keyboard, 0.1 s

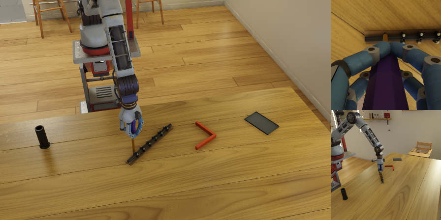R -135 974 1007, 2 100 1, 62 -2 78, 0, tips 21 -1 143, 18 10 146, -18 7 144, -18 -8 145. Base. Camera 1125, 0 64 76, 100 -1 0

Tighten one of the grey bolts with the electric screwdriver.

> f2
